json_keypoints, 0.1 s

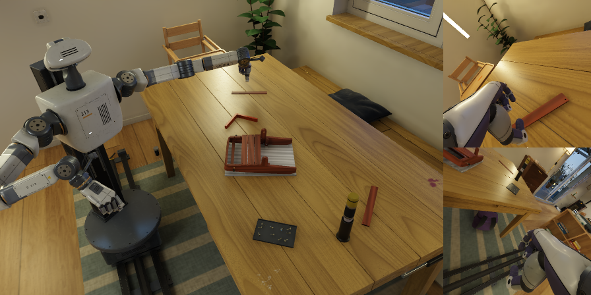R 475 -250 120, 0 0 -100, 97 26 1, 22, tips 17 21 106, 17 73 107, 7 44 74, -10 41 66, -22 39 59. L 344 872 96, 0 0 -100, 49 -87 0, 24, tips 16 -20 106, 17 -74 107, 6 -44 74, -10 -40 66, -21 -39 59. Base. Camera 1330 -620 1037, -50 60 -63, 80 59 -7
{"right": {"points": [474.9, -250.6, 239.6, 455.1, -255.8, 119.5, 495.9, -244.7, 119.7], "thumb": [16.9, 21.0, 106.5], "index": [17.0, 72.8, 107.4], "middle": [6.6, 43.7, 74.1], "ring": [-9.9, 40.6, 65.9], "little": [-21.6, 39.4, 59.2]}, "left": {"points": [344.2, 871.8, 216.2, 355.2, 853.1, 96.1, 333.5, 891.4, 96.2], "thumb": [16.1, -19.8, 106.0], "index": [16.5, -74.0, 107.0], "middle": [6.3, -43.7, 74.4], "ring": [-9.8, -40.2, 65.7], "little": [-21.1, -39.1, 59.5]}, "base": [0.0, 0.0, 0.000]}

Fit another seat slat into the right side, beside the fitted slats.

{"right": {"points": [474.9, -250.5, 239.6, 455.2, -255.7, 119.4, 495.7, -244.7, 119.7], "index": [17.0, 72.9, 107.3], "middle": [6.6, 43.5, 73.7], "ring": [-9.9, 40.6, 65.6], "little": [-21.4, 39.6, 58.3]}, "left": {"points": [344.7, 873.2, 210.7, 355.7, 854.3, 90.6, 333.9, 892.8, 90.7], "thumb": [16.1, -19.6, 106.0], "index": [16.6, -74.2, 107.1], "middle": [6.3, -43.7, 74.2], "ring": [-9.8, -40.2, 65.8], "little": [-20.9, -39.1, 59.7]}, "base": [0.1, 0.0, 0.000]}
